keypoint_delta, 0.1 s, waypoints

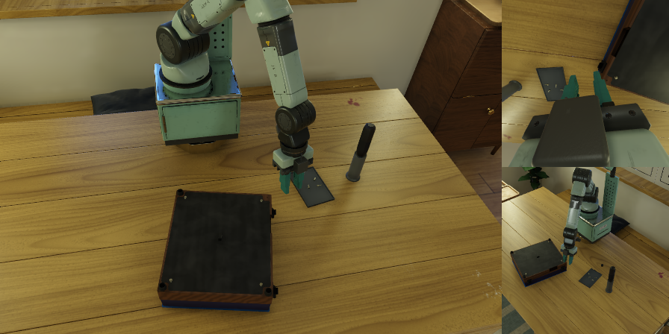R 149 819 701, 7 99 -12, -88 0 -48, 31. Camera 973, 3 73 68, 100 -5 0

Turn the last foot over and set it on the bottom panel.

R525503636510498521531498482
